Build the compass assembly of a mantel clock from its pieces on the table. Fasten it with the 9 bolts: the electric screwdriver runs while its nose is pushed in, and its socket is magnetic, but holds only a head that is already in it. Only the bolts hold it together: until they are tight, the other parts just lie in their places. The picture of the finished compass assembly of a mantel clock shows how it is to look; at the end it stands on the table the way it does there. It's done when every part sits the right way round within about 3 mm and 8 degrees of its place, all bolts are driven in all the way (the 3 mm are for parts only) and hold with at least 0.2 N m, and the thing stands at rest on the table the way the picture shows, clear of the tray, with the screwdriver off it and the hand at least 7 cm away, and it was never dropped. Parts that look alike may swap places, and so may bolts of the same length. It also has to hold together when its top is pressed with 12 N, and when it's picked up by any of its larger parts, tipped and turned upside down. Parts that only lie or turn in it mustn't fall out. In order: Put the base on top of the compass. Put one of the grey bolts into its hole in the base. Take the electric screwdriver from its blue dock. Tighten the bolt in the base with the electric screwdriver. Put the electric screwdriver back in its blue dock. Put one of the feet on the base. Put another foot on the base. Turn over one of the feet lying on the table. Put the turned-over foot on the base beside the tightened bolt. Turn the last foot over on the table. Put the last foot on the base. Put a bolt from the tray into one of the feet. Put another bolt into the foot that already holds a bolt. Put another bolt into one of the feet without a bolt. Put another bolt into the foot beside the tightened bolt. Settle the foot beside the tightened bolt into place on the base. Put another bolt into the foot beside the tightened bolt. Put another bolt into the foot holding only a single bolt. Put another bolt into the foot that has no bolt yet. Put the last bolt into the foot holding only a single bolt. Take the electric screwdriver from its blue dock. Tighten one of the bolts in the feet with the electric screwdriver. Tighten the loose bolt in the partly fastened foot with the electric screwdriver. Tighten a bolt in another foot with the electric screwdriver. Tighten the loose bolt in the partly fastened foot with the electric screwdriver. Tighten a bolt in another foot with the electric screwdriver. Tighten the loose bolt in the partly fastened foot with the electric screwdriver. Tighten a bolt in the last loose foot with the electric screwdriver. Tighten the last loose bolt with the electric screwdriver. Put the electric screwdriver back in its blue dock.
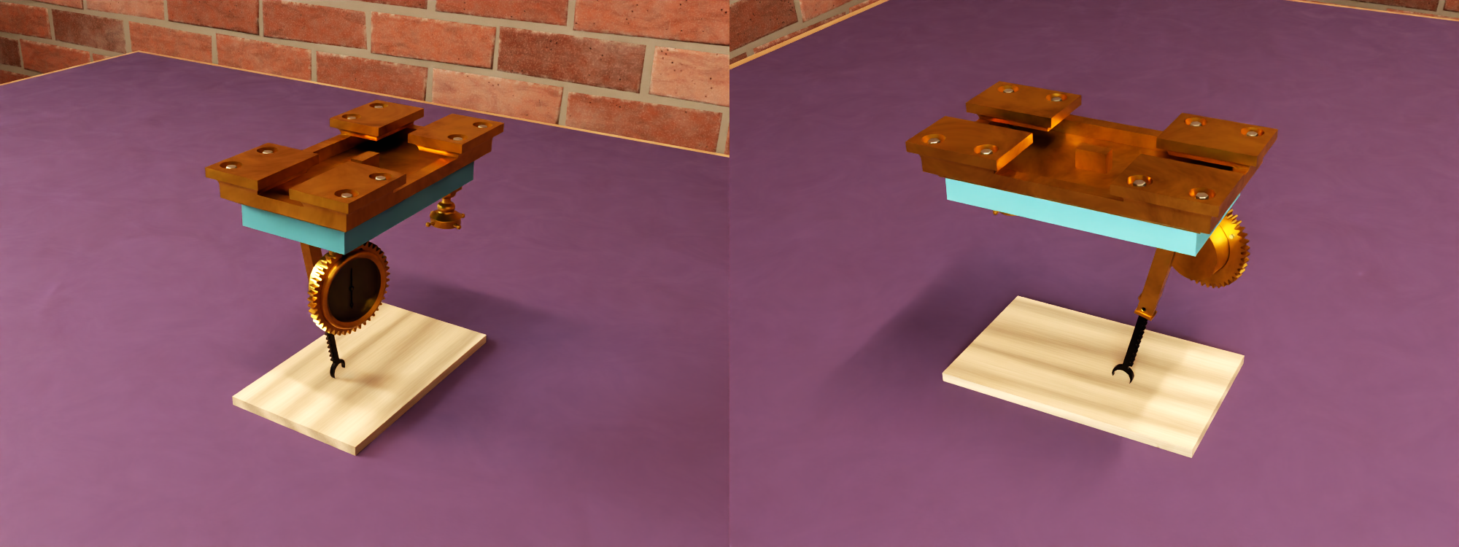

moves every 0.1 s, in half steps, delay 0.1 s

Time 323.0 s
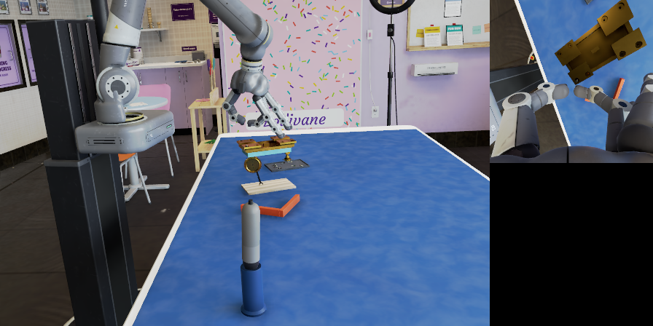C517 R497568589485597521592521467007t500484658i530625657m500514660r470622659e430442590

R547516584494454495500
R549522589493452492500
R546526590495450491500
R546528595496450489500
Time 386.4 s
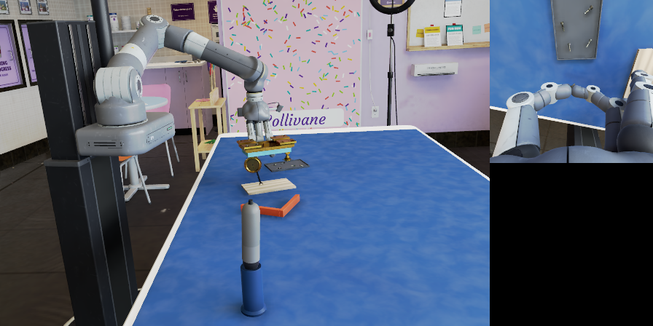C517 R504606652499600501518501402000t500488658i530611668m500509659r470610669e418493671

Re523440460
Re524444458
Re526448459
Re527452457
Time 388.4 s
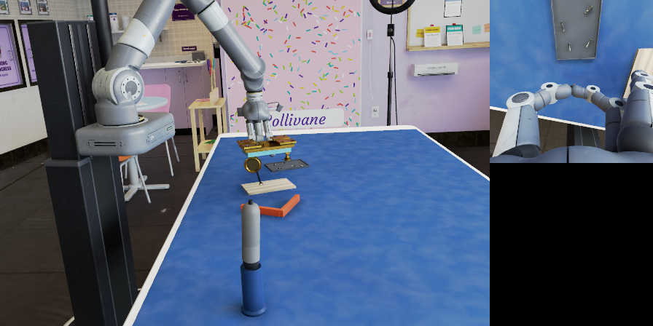C517 R504606651499600500518500402000t500488658i530611668m500509659r470610669e445461629

hold
hold
hold
hold
hold
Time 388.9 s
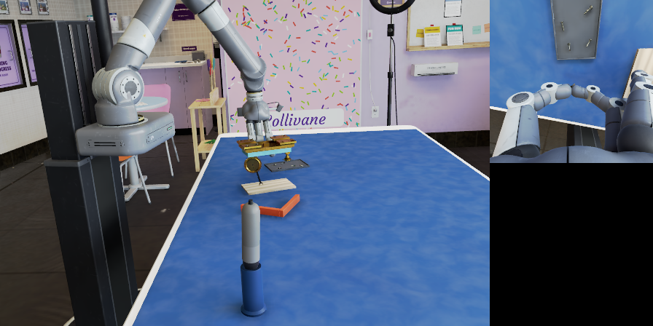C517 R504606652499600500518501402000t500488658i530611668m500509659r470610669e445461629

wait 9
R495494497500492500500
R483480490503478499500
R467468480505462498500
R453466469507444499500
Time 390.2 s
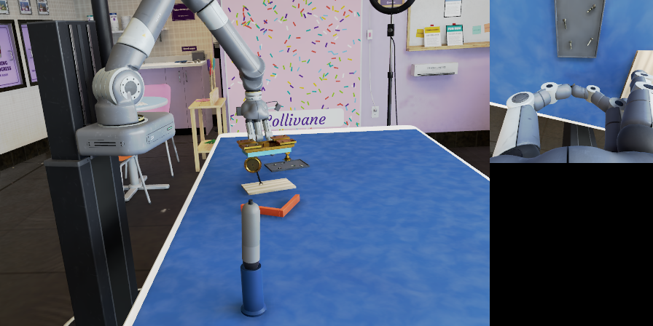C517 R501603650499600502529502404000t500488658i530611668m500509659r470610669e442457624

R443468462508432502500
R441468461508428502500
R444468458507428503500
R452468457508428506500
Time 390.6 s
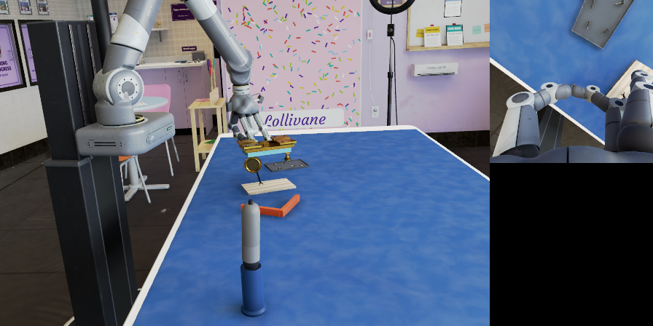C517 R489595642498600507573506432000t500488658i530611668m500509659r470610669e435448608

R462470454507428508500
R474470452506428507500
R484470450505430509500
R492470446504428511500
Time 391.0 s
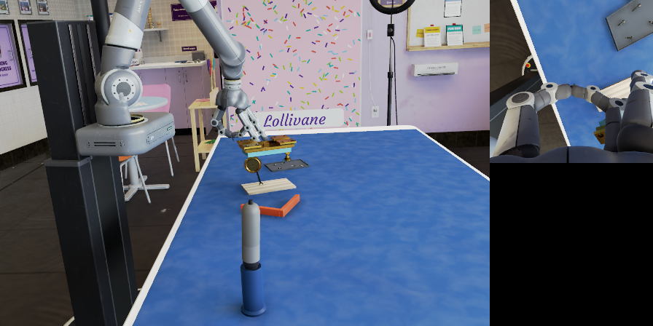C517 R481589632490599509598512482000t500488658i530611668m500509659r470610669e430445598

R505468443504428511500
R516470441502428510500
R525470441499428511500
R532468440499428511500
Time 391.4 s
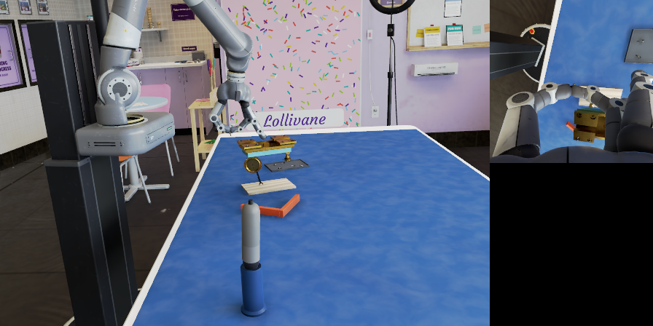C517 R482582619480598503591518537000t500488658i530611668m500509659r470610669e430444594

R534470441498430510500
R531478448496438509500
R526490459497450507500
R516510475496468505500
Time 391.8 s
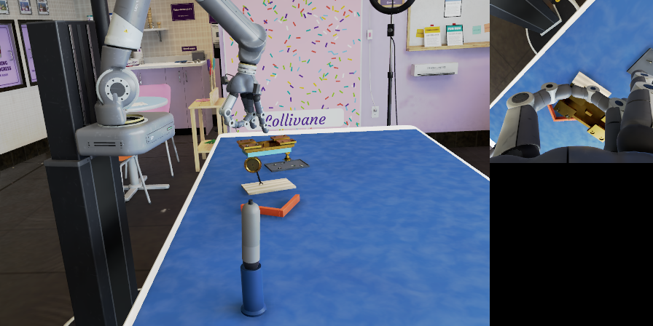C517 R489576606475596491561523576000t500488658i530611668m500509659r470610669e434445593

R506524487496484503500
R502526496
R503520499
R501510498
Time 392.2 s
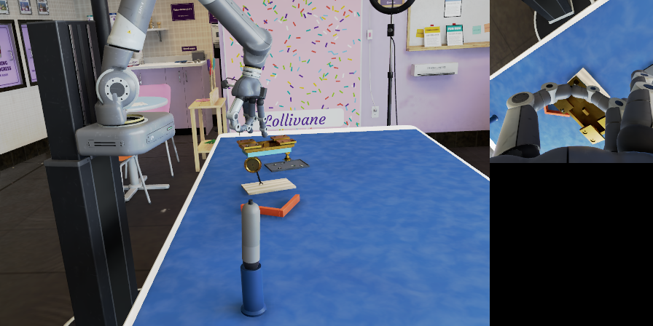C517 R490581604475596487552525582000t500488658i530611668m500509659r470610669e439447594

hold
hold
hold
hold
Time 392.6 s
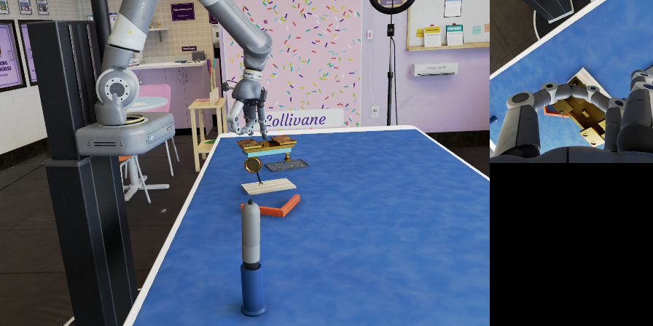C517 R491581604475596487552525582000t500488658i530611668m500509659r470610669e439447594

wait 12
R500502500
R502506501
R502510501
R500512500
R498510499
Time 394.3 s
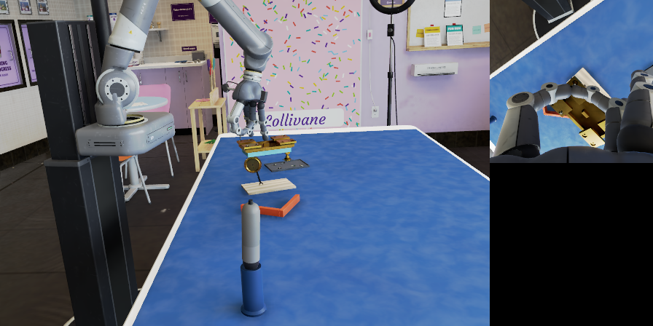C517 R491583604475596487552525582000t500488658i530611668m500509659r470610669e440448594

hold
hold
hold
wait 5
R500500500499500497500
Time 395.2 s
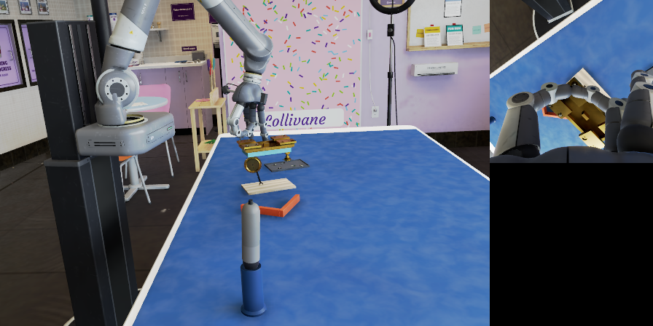C517 R491584604475596487552525582000t500488658i530611668m500509659r470610669e441448594

R500500500497500496500
hold
hold
R500500500
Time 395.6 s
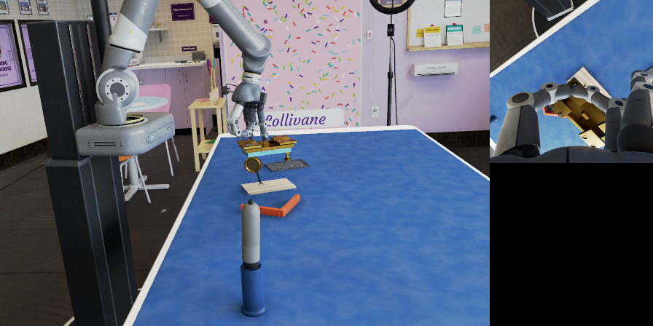C517 R491584604476596485552525581000t500488658i530611668m500509659r470610669e440448595

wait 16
R500502500
R500508500
R500510500e497510501
hold
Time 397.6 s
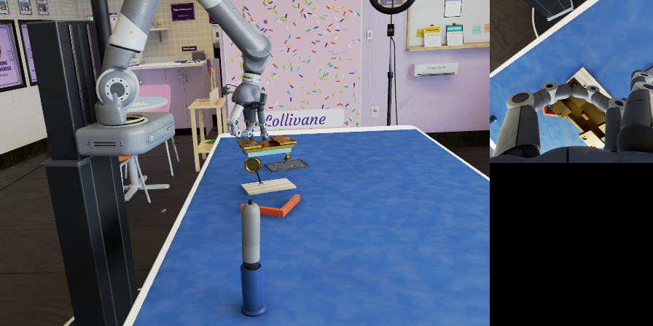C517 R491585604476596485552525581000t500488658i530611668m500509659r470610669e440449595

hold
hold
hold
hold
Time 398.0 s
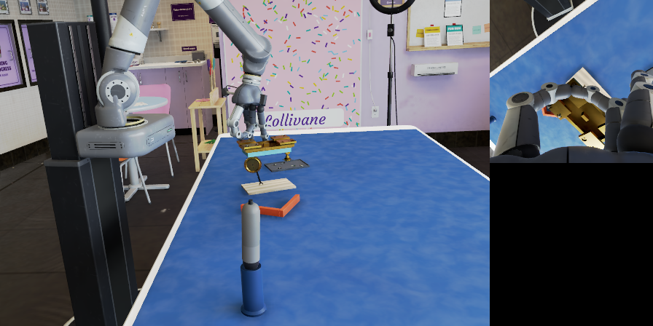C517 R491585604476596486552525581000t500488658i530611668m500509659r470610669e440449595

hold
hold
hold
hold
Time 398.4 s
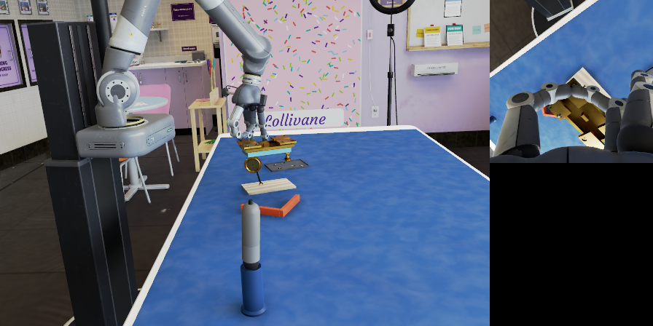C517 R491585604476596486552525581000t500488658i530611668m500509659r470610669e440449595

hold
hold
hold
hold
hold
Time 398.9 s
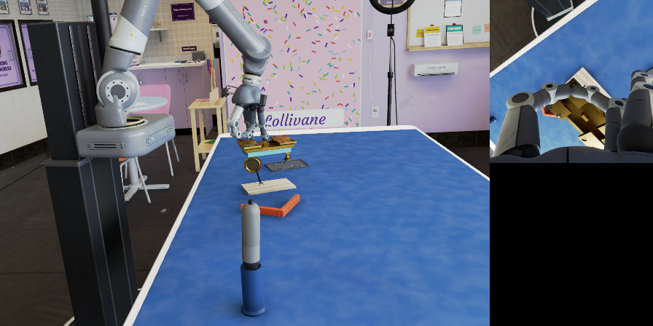C517 R491585604476596486552525581000t500488658i530611668m500509659r470610669e440449595

hold
Rt500501500m500499500r500501499
Rt500499500m500501500r500501500
Rt500498500m500502500
Rt500495500i500504497m500505500r500506496
Ri500508493r500510493
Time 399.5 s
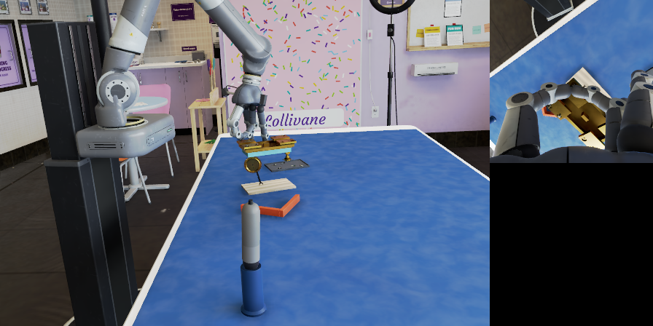C517 R491585604476596486552525581001t500487658i530612668m500511659r470611668e440449595

Ri500510492r500511491
Ri500509492m500502501r500508493
Ri500507495
Rr500505496
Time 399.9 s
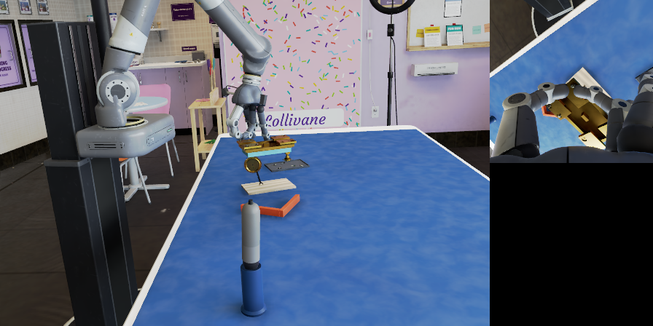C517 R491585604476596486552525581007t500484658i530622659m500514660r470618663e440449595

Ri500503498
hold
Rr500505496
hold
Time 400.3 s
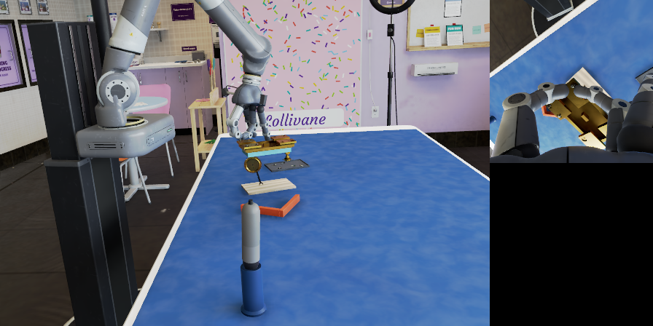C517 R491585604476596486552525581007t500484658i530625657m500514660r470622659e440449595

hold
hold
hold
hold
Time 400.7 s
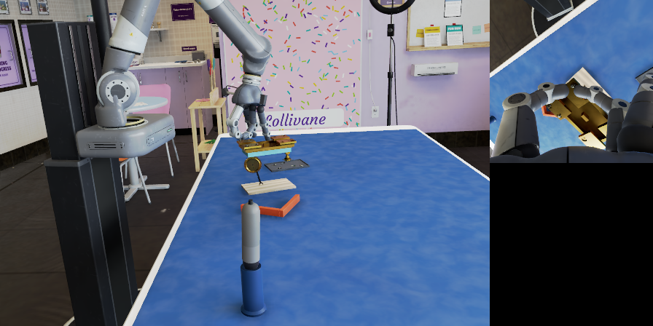C517 R491585604476596486552525581007t500483658i530624657m500514660r470623659e440449595

hold
hold
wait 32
R500498500
R499486502
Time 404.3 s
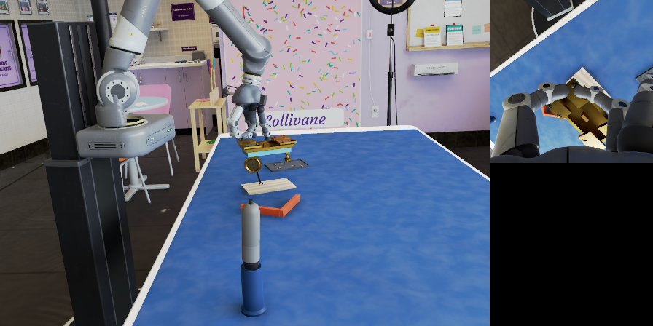C517 R491585604476596486552525581007t500483658i530624657m500514660r470623659e440449595

R497474505501496498500
R495484529504486497500
R493504558504472495500
R489524581505464494500
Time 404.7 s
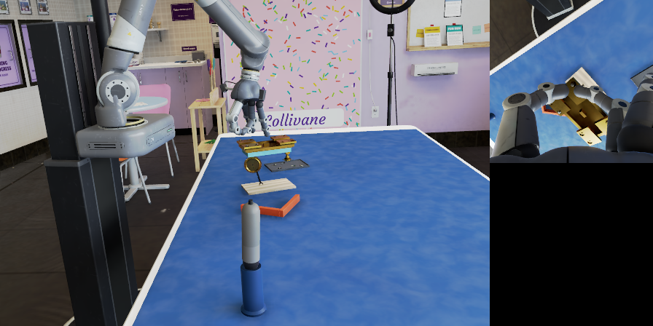C517 R490582608479597486546523586008t500483658i530624657m500514660r470623659e437448596

R486534591506460492500
R492538589509458491500
R500540584510456493500
R513540577511456494500
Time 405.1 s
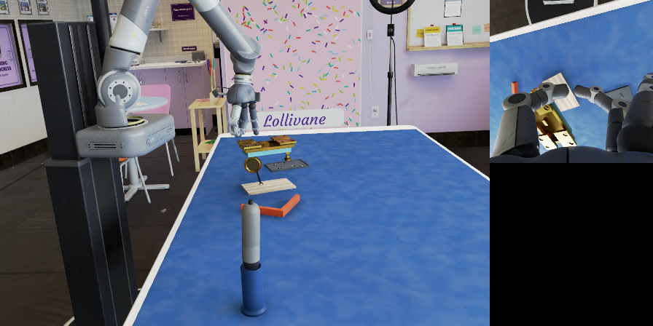C517 R488590628489598485519517597008t500483658i530624657m500514660r470623659e440450602

R525540569511456494500
R542538562511456494500
R554538554513458495500
R567536545512458497500
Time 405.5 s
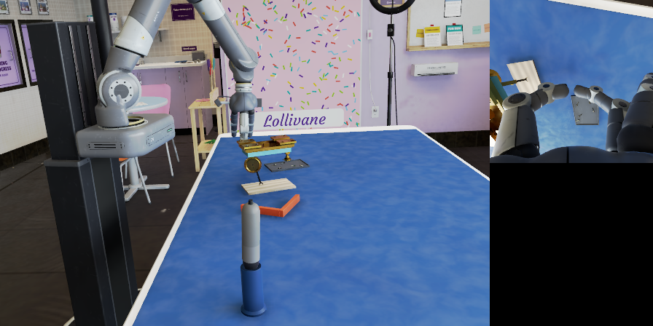C517 R495598643497599490485509599008t500483658i530624657m500514660r470623659e451457607

R578534537512456497500
R581536534512458497500
R578540532512460499500
R562542527509468500500
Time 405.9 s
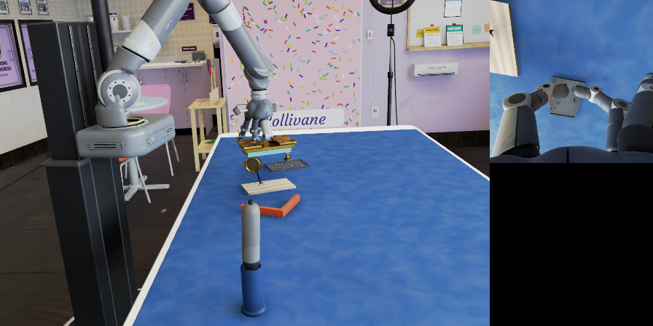C517 R512607652499600498455502589008t500483658i530624657m500514660r470623659e465467607

R547542518507476499500
R526544510505486498500
R512546503
R502540501
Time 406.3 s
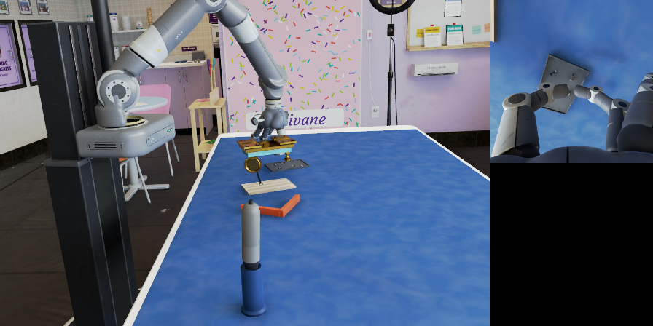C517 R520617656499600502441498581008t500483658i530624657m500514660r470623659e474476608

R499528502
R500512500
R500504500
hold
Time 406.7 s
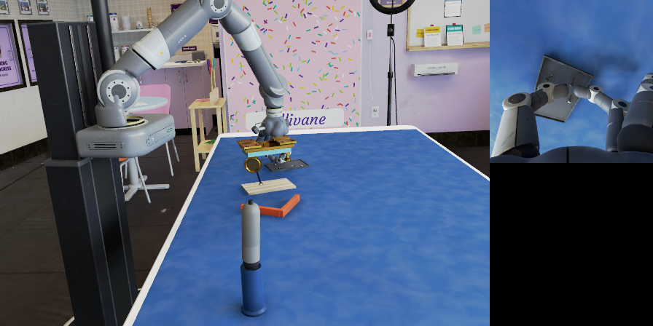C517 R520622656499600502441498581008t500483658i530624657m500514660r470623659e475478609

hold
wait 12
R500502500
R502508501
R502512501
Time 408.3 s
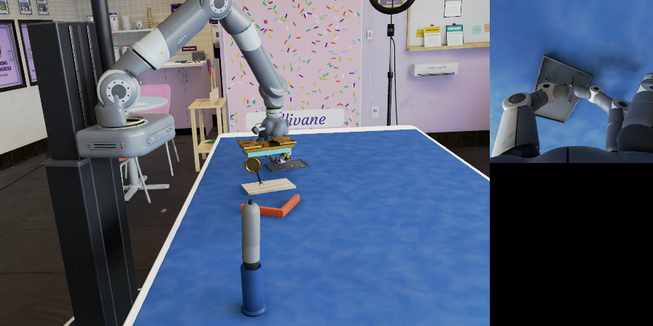C517 R521623656499600502441498581008t500483658i530624657m500514660r470623659e476479609

R499512502
R499508502
hold
R500502500
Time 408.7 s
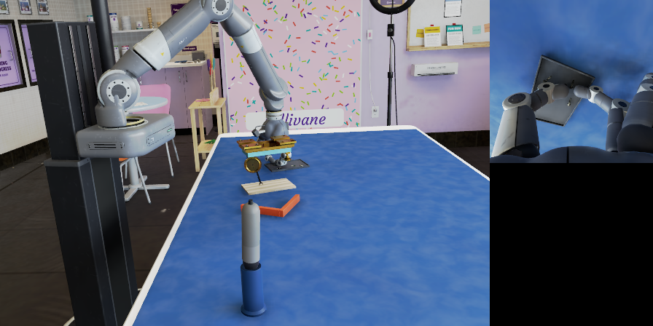C517 R521624657499600502441498581008t500483658i530624657m500514660r470623659e476480610

hold
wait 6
R497498501
Re496496505
hold
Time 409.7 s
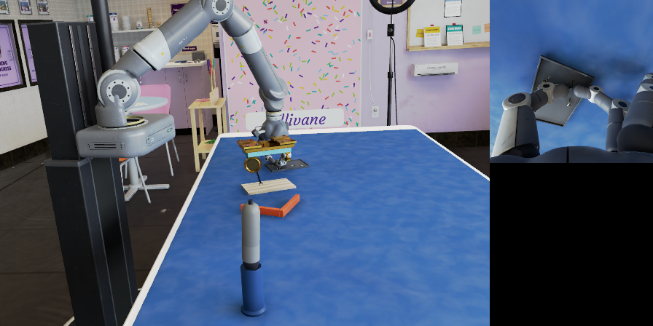C517 R520624657499600502441498581008t500483658i530624657m500514660r470623659e476480611

hold
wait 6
Rt500501500m500499500
Rt500505500m500495500
hold
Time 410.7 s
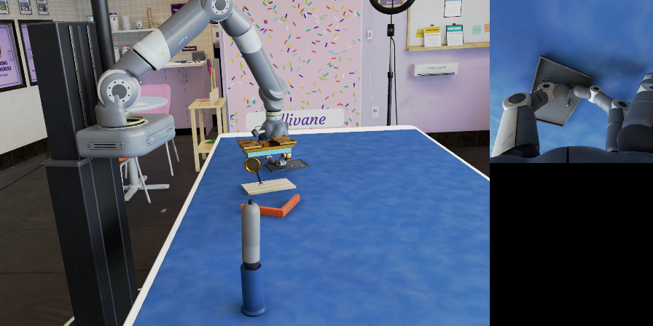C517 R520624657499600502441498581006t500484658i530624657m500513660r470623659e476480611

Rt500505500m500495500
Rt500504500m500495500
Rt500500499m500498499
Rt500500498i500497502m500496497r500499501
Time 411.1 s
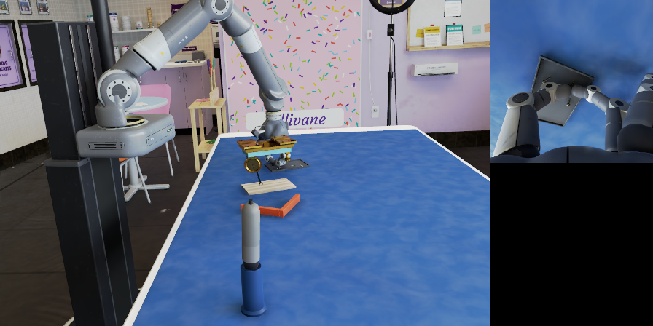C517 R520624657499600502441498581000t500488659i530624657m500510661r470623659e476480611

Ri500495504r500497503
Rt500503499i500495504m500496498r500496503
Ri500498501r500496503
Ri500501499r500497502
